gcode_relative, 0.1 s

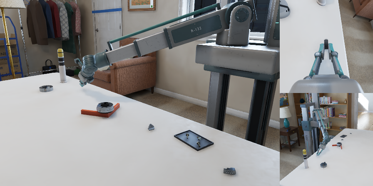R 440 -686 42, -22 -74 -64, -95 2 31, 11. Base. Camera 1106 475 405, -66 -68 -31, -72 70 0

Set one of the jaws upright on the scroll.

G91 G1 X0.0 Y0.0 Z0.0 A1.0 B3.7 C1.0 S1.7
